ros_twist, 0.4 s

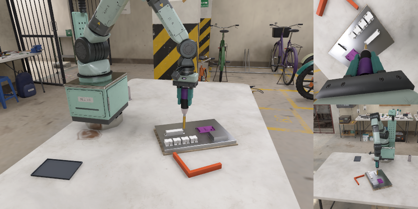R 433 -66 932, -1 -1 -100, -99 12 1, 33. Camera 550 -932 1271, -25 89 -37, 97 26 -2

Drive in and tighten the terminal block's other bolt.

twist: {linear: {x: 0.002, y: -0.013, z: -0.006}, angular: {x: 0.00, y: 0.00, z: 0.00}}
gripper: {position: 0.001}
